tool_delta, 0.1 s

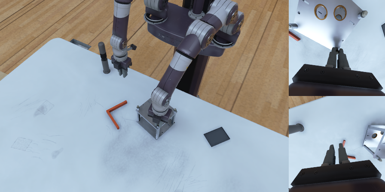R -118 917 801, 1 100 0, 83 0 -55, 16. L 64 944 513, 1 100 1, 91 0 -41, 11. Base. Camera 1863, 0 81 58, 100 0 0

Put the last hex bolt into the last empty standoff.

R500500500500500500500 L500501502499500555490 B500500500
